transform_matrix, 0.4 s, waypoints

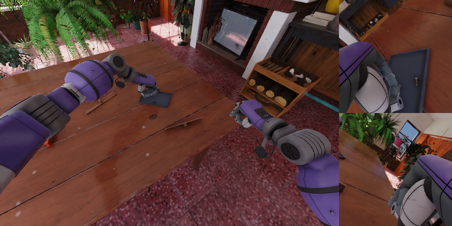R 551 -148 77, 48 27 -84, 73 42 54, 0, tips 21 44 81, 17 48 125, 7 44 75, -10 40 66. L 640 216 20, 5 -8 -100, -54 84 -9, 0, tips 18 -40 105, 19 -53 107, 7 -45 63, -10 -43 56. Base. Head 13 50. Camera 181 17 475, 63 14 -77, 22 -97 0
right matrix: -0.493 0.728 0.476 0.551 0.870 0.415 0.266 -0.148 -0.004 0.545 -0.839 0.077; gripper: 0.000; thumb: 0.021 0.044 0.081; index: 0.017 0.048 0.125; middle: 0.007 0.044 0.075; ring: -0.010 0.040 0.066
left matrix: -0.841 -0.539 0.047 0.640 -0.541 0.837 -0.077 0.216 0.003 -0.090 -0.996 0.020; gripper: 0.000; thumb: 0.018 -0.040 0.105; index: 0.019 -0.053 0.107; middle: 0.007 -0.045 0.063; ring: -0.010 -0.043 0.056
base: 0.000 0.000 0.000
head: 0.225 0.874

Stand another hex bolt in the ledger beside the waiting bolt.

right index: 0.017 0.047 0.125; middle: 0.007 0.044 0.074
left matrix: -0.814 -0.579 0.048 0.639 -0.581 0.811 -0.067 0.187 0.000 -0.083 -0.997 0.043; thumb: 0.018 -0.044 0.104; index: 0.020 -0.049 0.105; ring: -0.010 -0.043 0.057
head: 0.223 0.874
